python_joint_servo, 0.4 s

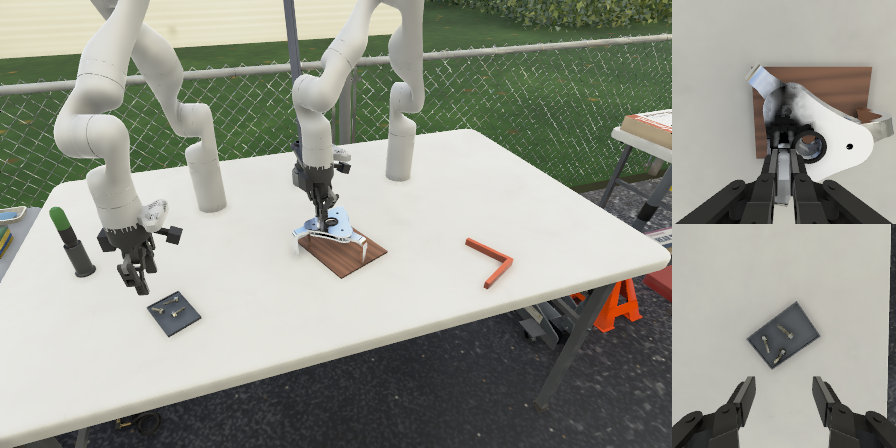R joints -16 33 1 98 -1 48 98, 506 -468 121, 0 0 -100, 98 -17 0, 61. L joints 37 39 -23 94 19 52 1, 361 -44 111, 1 3 -100, 93 37 2, 11. Camera 1204 -267 679, -78 24 -58, 30 95 0
right.servo_j([-0.285, 0.580, 0.026, 1.715, -0.019, 0.845, 1.715])
right.gripper.move(0.061)
left.servo_j([0.652, 0.674, -0.398, 1.641, 0.336, 0.916, 0.011])
left.gripper.move(0.011)

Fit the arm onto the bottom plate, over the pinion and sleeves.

left.servo_j([0.628, 0.657, -0.406, 1.672, 0.330, 0.882, 0.023])
left.gripper.move(0.000)
